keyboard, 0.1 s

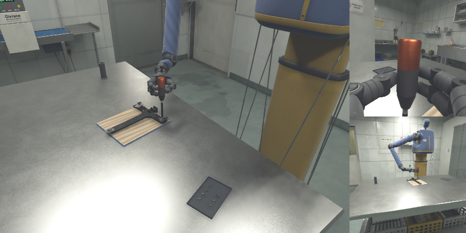R -63 496 1006, 5 0 -100, -100 -1 -5, 28, tips 0 -27 176, 15 24 178, -15 24 178. Base. Camera 669, 0 54 84, 100 0 0

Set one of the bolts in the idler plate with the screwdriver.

> x15
